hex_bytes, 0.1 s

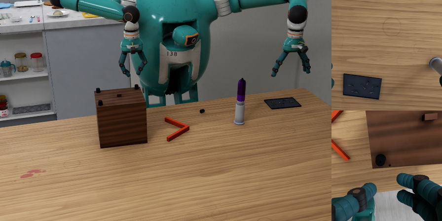R -141 641 1636, 0 100 1, -98 0 -19, 24, tips 0 -21 145, 12 20 146, -12 20 146. L 504 647 1639, 0 100 1, -96 1 -26, 126, tips 0 75 145, 12 -74 147, -12 -74 147. Base. Camera 1650, -1 45 89, 100 1 0

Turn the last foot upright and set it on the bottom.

7FB7088427FE801670CEA800800800800800800800800800800800800800800800000800800800800800800800800800800800800
